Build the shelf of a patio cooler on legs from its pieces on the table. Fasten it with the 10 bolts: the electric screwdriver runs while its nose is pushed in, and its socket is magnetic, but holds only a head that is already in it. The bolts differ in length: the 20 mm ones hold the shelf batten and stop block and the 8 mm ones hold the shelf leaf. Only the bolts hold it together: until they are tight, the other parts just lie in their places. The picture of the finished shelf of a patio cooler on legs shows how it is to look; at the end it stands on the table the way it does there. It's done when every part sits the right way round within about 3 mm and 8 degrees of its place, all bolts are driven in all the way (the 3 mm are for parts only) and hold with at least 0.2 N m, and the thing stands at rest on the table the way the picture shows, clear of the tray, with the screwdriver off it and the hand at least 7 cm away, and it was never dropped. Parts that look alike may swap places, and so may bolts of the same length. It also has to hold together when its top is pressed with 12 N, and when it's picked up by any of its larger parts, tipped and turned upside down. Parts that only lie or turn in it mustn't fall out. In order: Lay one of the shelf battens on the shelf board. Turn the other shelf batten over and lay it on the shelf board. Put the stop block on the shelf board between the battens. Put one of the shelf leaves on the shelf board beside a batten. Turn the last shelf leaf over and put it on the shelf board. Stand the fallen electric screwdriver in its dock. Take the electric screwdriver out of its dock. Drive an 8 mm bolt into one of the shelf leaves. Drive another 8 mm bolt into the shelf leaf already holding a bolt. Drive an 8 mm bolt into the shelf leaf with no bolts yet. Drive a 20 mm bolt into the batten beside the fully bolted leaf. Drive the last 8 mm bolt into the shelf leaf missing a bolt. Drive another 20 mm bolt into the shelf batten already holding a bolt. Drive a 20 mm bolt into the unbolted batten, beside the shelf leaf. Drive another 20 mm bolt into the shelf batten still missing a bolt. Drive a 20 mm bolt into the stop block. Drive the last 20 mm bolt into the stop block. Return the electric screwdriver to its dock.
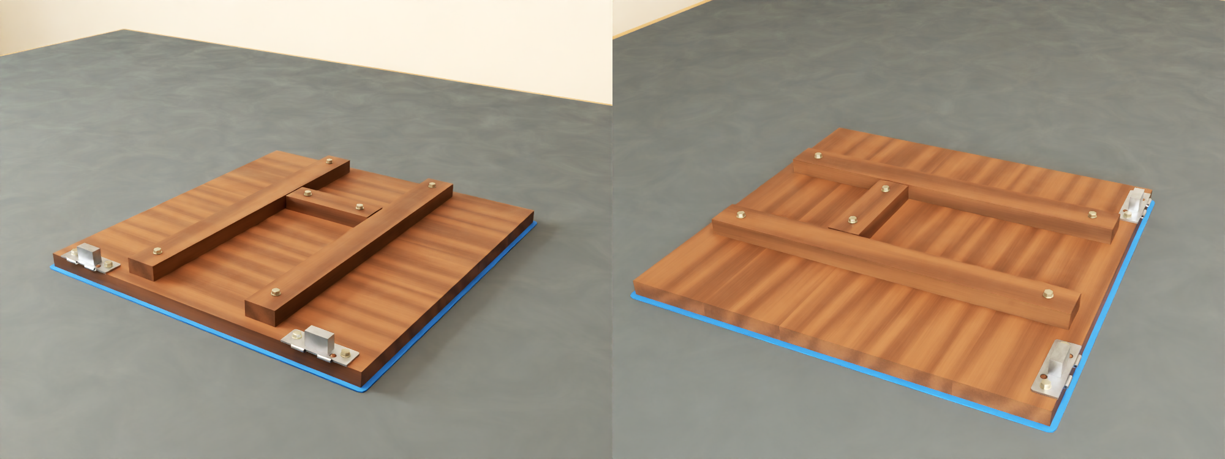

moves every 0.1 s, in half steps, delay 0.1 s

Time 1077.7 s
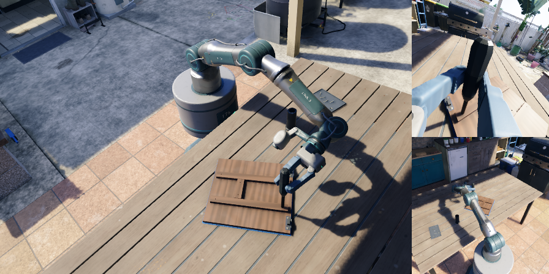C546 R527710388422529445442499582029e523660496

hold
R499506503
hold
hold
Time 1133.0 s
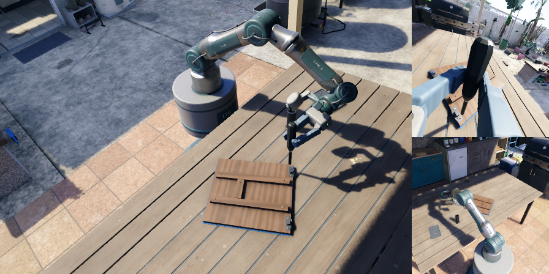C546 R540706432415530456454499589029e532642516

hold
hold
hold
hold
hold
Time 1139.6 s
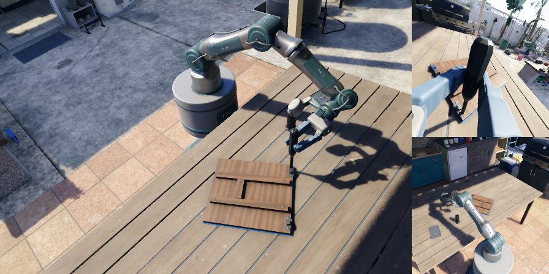C546 R543713433415529456453499588029e535647515

hold
R497506499
hold
R498506501
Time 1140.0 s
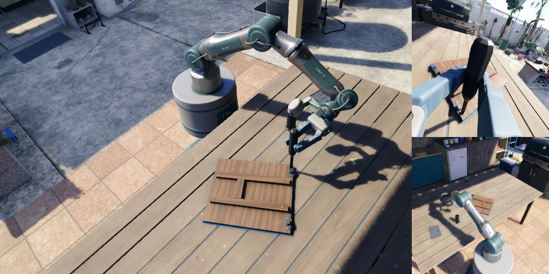C546 R543714433415530456453499588029e535647515

R498506501
hold
R497508499
hold
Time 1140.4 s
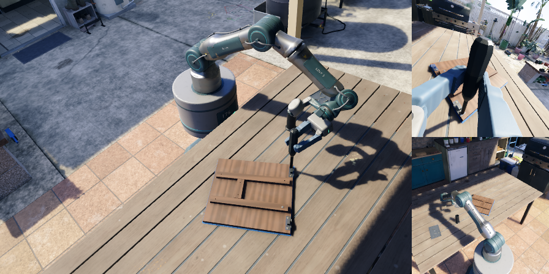C546 R543714433415529456453499588029e535647515

hold
R498506501
hold
hold
hold
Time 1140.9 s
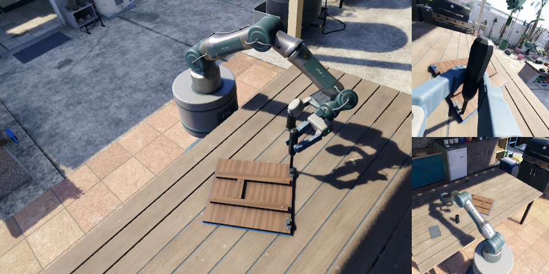C546 R543714433415529456453499588029e535647515

R497508499
hold
R497506499
hold
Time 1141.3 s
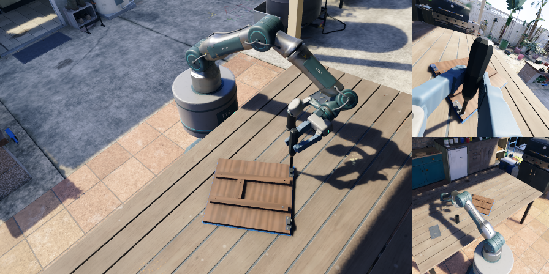C546 R543714433415529456453499588029e535647515

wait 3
R498508501
hold
R498506501
hold
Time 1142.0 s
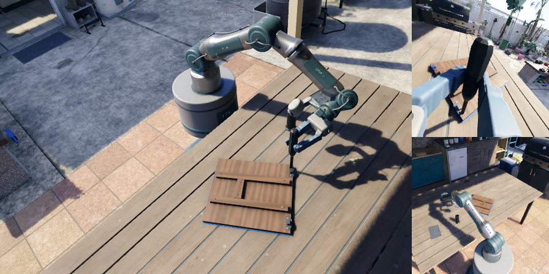C546 R543714433415529456453499588029e535647515

hold
hold
hold
hold
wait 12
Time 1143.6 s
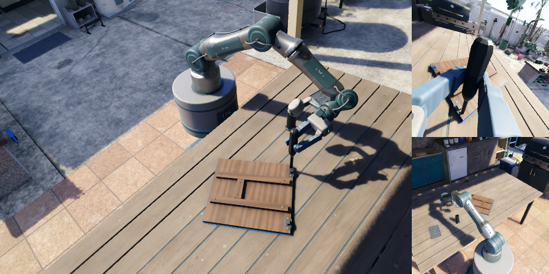C546 R543714433415529456453499588029e535647515

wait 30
R498494501
R496472501
R500454506
R508438516
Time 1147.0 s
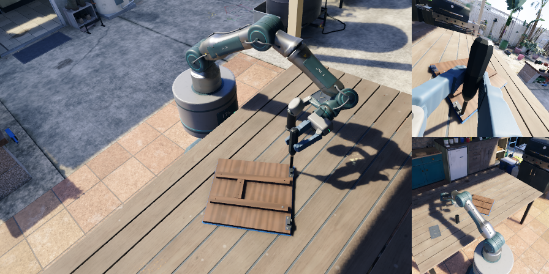C546 R543712433415530456453499588029e534646515

R510452530502506493500
R507478540508516485500
R502496542506522479500
R501504540494522477500
